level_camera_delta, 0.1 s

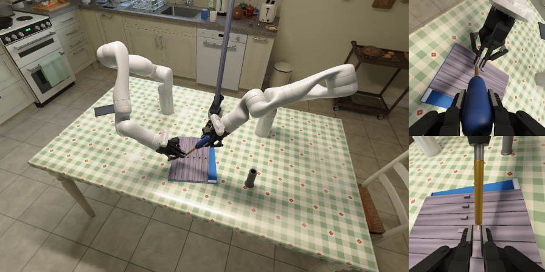R -88 846 703, 73 68 13, 0 19 -98, 11. L 37 706 673, -55 82 16, -34 -40 85, 33. Camera 1705, 3 71 70, 100 -4 0

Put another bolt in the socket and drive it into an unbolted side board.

R481486500501502501500 L500499500500500500468
